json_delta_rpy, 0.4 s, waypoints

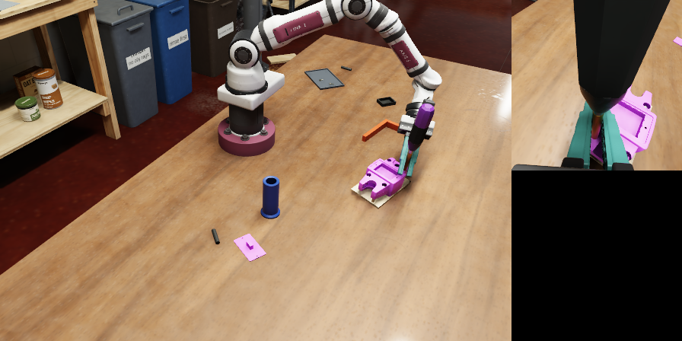R 469 5 829, 13 -74 -66, -97 -24 7, 10. Camera 630 -968 1528, -42 68 -61, 85 53 0

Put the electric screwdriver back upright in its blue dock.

{"arm": {"position": {"x": 1.2, "y": -0.6, "z": 25.9}, "rotation": {"roll": 0.8, "pitch": 0.0, "yaw": -0.2}, "grip": 0.01}}
